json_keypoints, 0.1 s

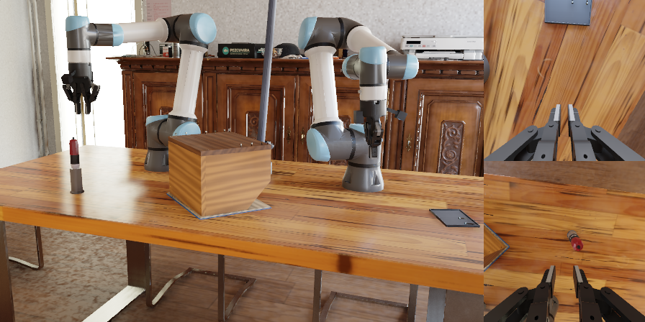R 480 -482 302, 0 0 -100, 11 -99 0, 27. L 399 478 207, 0 6 -100, 94 35 2, 10. Camera 1868 602 491, -92 -33 -22, -34 94 0
{"right": {"points": [479.4, -482.0, 421.7, 477.2, -458.3, 301.8, 482.6, -505.3, 301.7]}, "left": {"points": [399.5, 470.9, 327.1, 413.3, 483.8, 207.6, 385.1, 473.2, 207.0]}}

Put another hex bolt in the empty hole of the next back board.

{"right": {"points": [479.6, -482.2, 421.7, 477.2, -458.3, 301.8, 482.7, -505.3, 301.7]}, "left": {"points": [393.9, 504.4, 309.1, 402.2, 531.9, 191.6, 374.1, 521.0, 191.0]}}
